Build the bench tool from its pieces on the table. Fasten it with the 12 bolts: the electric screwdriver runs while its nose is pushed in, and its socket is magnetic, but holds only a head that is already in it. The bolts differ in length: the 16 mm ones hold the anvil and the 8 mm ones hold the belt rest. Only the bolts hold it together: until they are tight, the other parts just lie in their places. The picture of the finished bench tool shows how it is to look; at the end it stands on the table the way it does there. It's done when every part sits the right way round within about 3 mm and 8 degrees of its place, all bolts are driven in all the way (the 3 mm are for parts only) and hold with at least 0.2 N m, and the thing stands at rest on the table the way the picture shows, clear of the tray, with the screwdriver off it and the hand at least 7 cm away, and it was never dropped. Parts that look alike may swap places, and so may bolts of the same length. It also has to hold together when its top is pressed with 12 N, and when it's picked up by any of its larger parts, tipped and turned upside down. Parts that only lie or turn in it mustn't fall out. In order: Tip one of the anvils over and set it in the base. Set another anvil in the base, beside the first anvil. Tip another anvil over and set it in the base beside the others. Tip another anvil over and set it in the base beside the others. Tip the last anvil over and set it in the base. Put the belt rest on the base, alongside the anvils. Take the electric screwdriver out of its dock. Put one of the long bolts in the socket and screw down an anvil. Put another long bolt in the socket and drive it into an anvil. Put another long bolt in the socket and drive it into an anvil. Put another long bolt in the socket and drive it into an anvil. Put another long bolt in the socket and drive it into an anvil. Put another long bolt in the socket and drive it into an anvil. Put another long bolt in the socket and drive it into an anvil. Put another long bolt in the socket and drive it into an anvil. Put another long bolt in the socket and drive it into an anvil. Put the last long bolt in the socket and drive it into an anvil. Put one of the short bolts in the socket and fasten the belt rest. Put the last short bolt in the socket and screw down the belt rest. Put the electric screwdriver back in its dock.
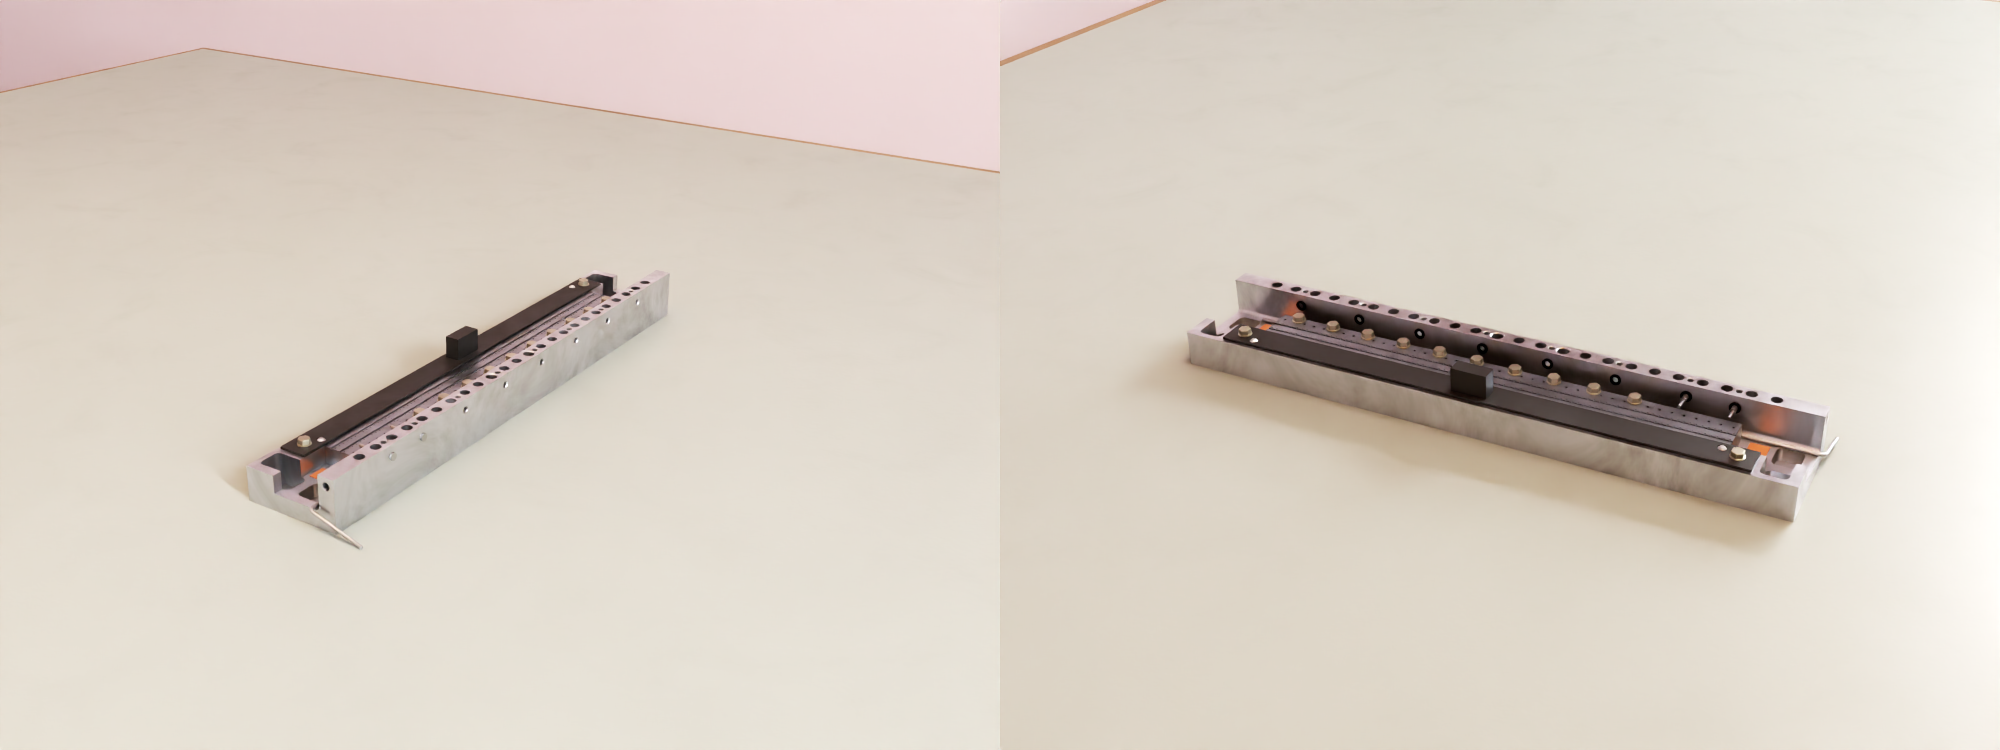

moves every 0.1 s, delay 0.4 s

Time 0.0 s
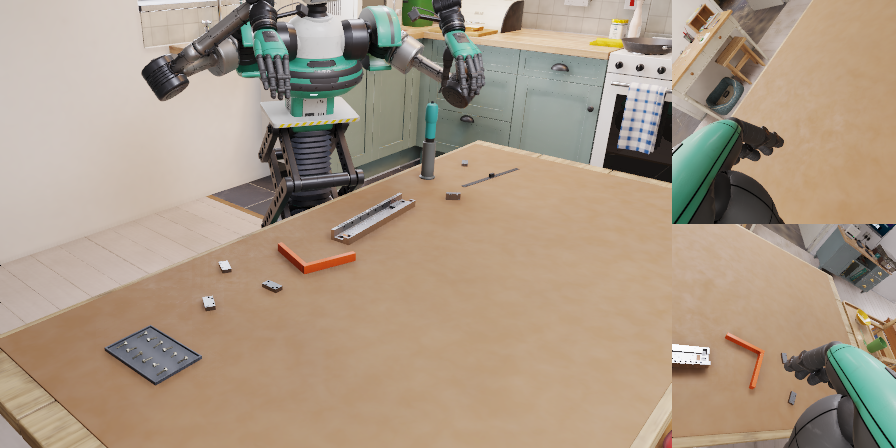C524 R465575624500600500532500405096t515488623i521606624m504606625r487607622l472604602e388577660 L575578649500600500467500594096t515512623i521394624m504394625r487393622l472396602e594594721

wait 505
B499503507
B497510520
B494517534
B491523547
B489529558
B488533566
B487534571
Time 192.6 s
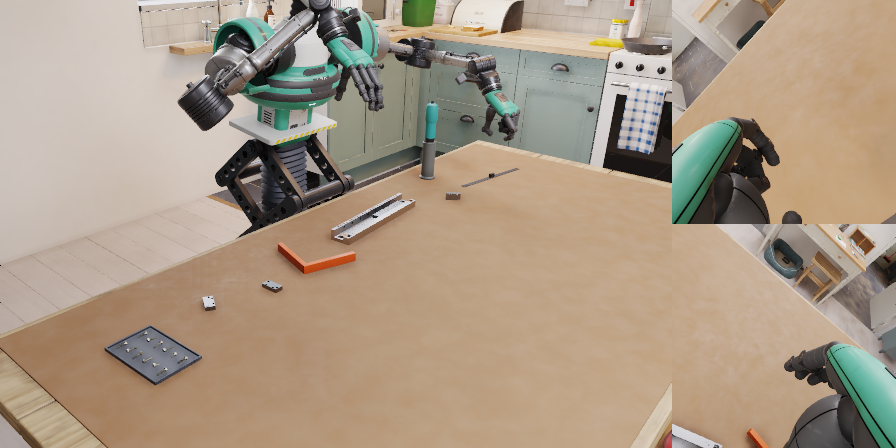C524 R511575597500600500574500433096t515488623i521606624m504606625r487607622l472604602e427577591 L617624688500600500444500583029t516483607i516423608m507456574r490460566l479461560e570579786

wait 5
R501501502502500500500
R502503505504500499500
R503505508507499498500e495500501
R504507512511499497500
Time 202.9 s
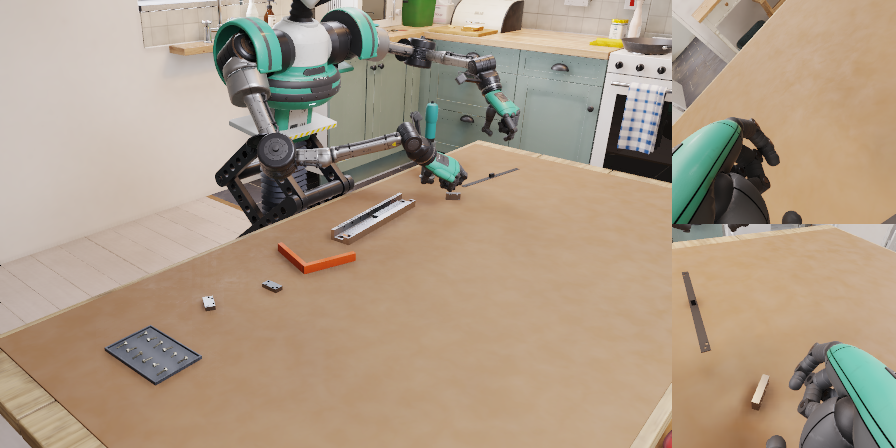C524 R576647655502586551600502493029t516517607i516577607m506543574r490540566l479539560e469616622 L617624688500600500444500583029t516483607i516423608m507456574r490460566l479461560e570579786

hold
hold
R500499499
hold
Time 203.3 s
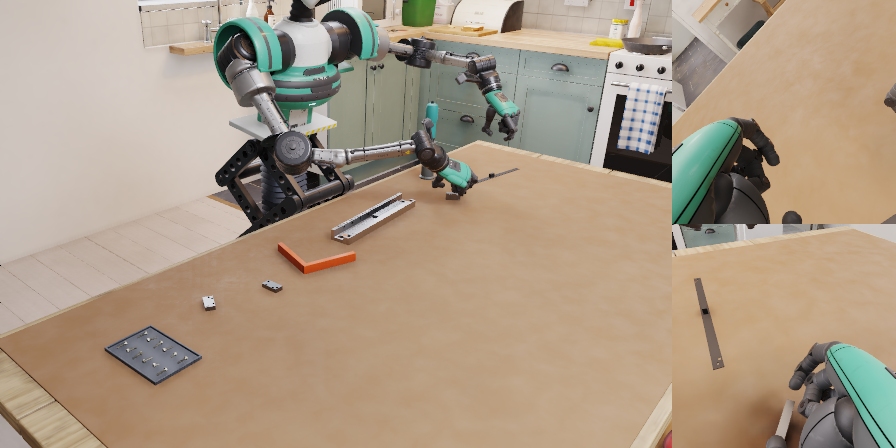C524 R582653661502584554600501495029t516517607i516577607m506543574r490540566l479539560e472616626 L617624688500600500444500583029t516483607i516423608m507456574r490460566l479461560e570579786

hold
hold
hold
hold
hold
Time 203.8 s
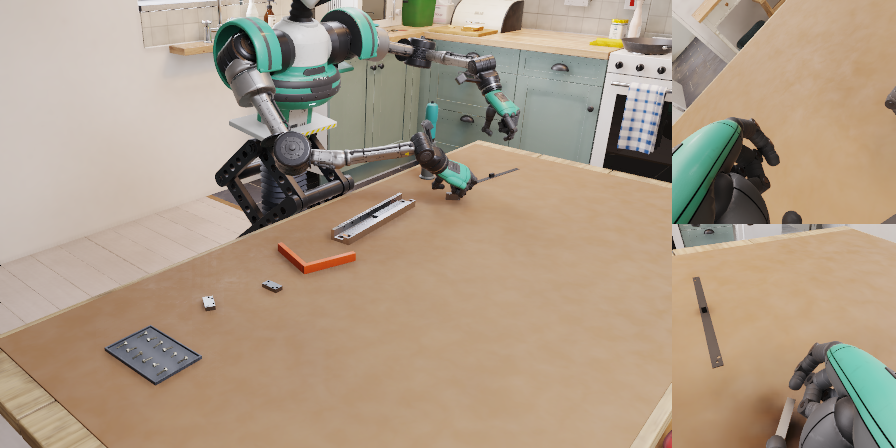C524 R582653660502584554600500495029t516517607i516577607m506543574r490540566l479539560e472616626 L617624688500600500444500583029t516483607i516423608m507456574r490460566l479461560e570579786

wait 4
R500501500
R501506500
R502511500
R502510500
R502507499
R500507499500500499500
R499507499
hold
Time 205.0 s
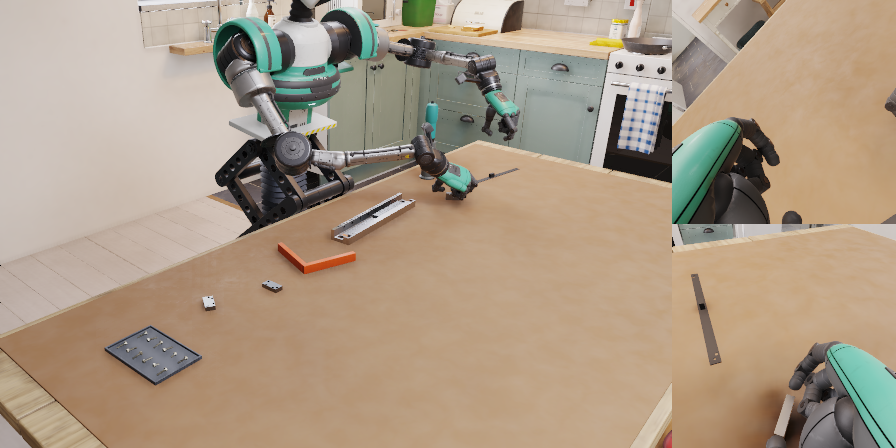C524 R582656660502584554600501495029t516517607i516577607m506543574r490540566l479539560e473617627 L617624688500600500444500583029t516483607i516423608m507456574r490460566l479461560e570579786

hold
hold
hold
hold
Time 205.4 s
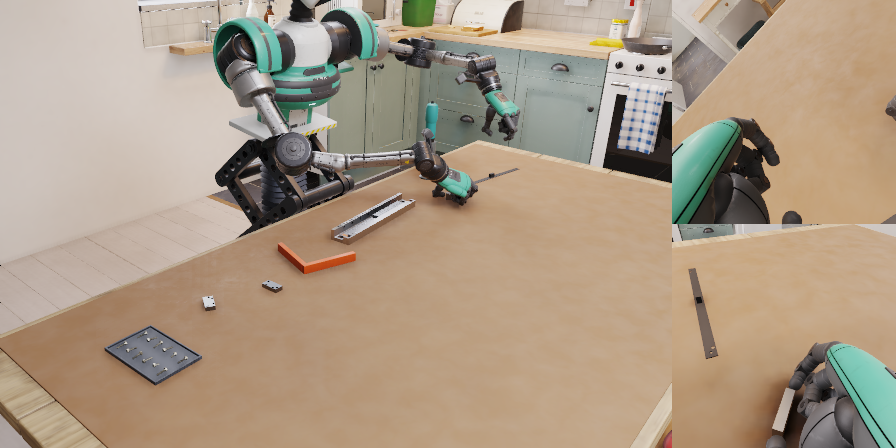C524 R582659660503584554600500495029t516517607i516577607m506543574r490540566l479539560e472617628 L617624688500600500444500583029t516483607i516423608m507456574r490460566l479461560e570579786

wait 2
Rt500501500i500499500
Rt500505500i500495500
Ri501495500
Rt501504500i501495500
Rt500498500i500499500
Rt500502499i500497499m500500499r500500499l500500499
Rt500506498i501493498m500500497r500500497l500500497
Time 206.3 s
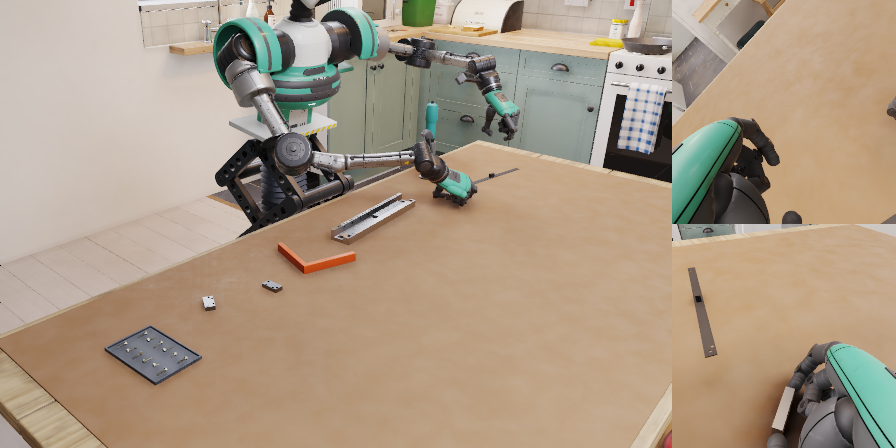C524 R582659660503584554600500495023t516520607i516573608m506543574r490540566l479539560e472617628 L617624688500600500444500583029t516483607i516423608m507456574r490460566l479461560e570579786

Rt500509498i501491497
Rt501508498i501492497m500500497r500500497l501500497
Rt501510498i501490497m500500497r500500497
Rm500500497r500500497l501500498
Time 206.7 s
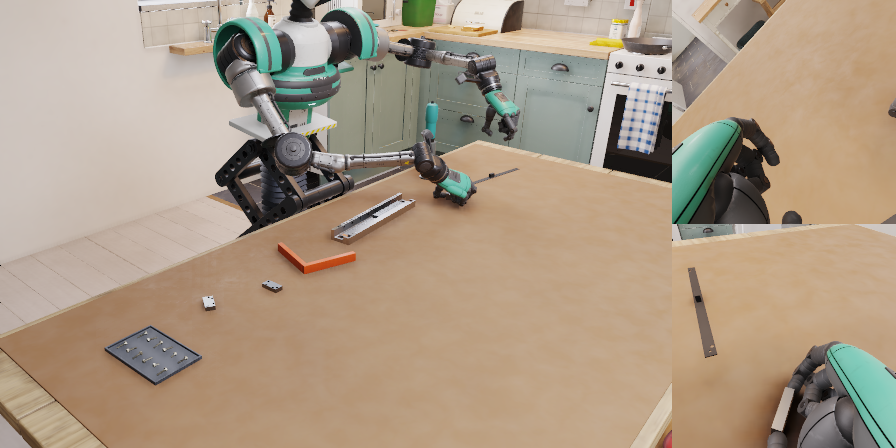C524 R582659660503584554600500495022t516521606i517572607m506543573r490540565l479539558e472617628 L617624688500600500444500583029t516483607i516423608m507456574r490460566l479461560e570579786

Rt501510497m500500497r500500497l500500498
Rm500500497r500500497l500500498
Rm500500497l500500498
Rm500500497r500501498l500501498
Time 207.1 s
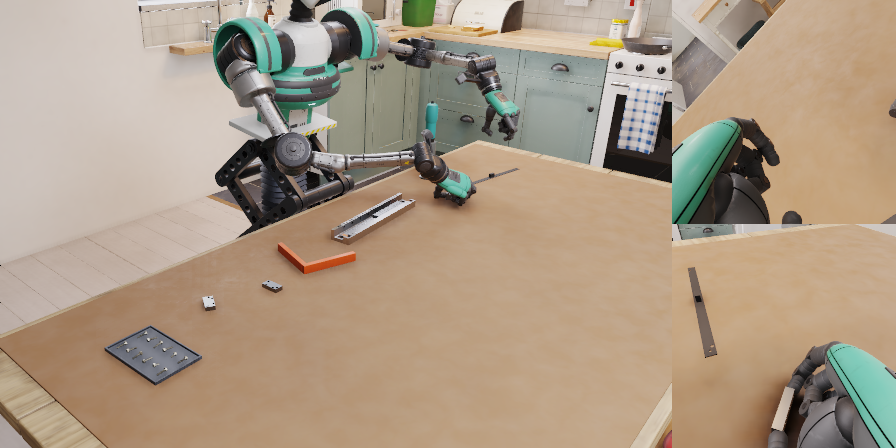C524 R582659660503584554600500495021t516521607i517571608m506544569r490540561l479540555e472617628 L617624688500600500444500583029t516483607i516423608m507456574r490460566l479461560e570579786

Rm500500497
Rm500501498l500501499
Rr499501499l500501499
R500499500497499500500m500501499
R499498500493497500500r500502499l500501499
R499497500489495500500
